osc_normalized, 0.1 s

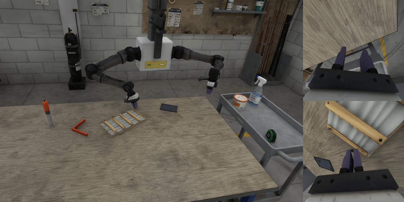R 414 -260 62, 30 27 -91, -37 -85 -37, 6. L 465 371 169, 0 0 -100, -73 68 0, 39. Base. Camera 1700 -562 969, -80 27 -54, 28 96 6

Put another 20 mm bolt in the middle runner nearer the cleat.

[0.008, -0.133, 0.011, -0.121, -0.106, 0.137, 0.93, 0.000, 0.000, 0.000, 0.000, 0.000, 0.000, 0.17, 0.000, 0.000, 0.000]
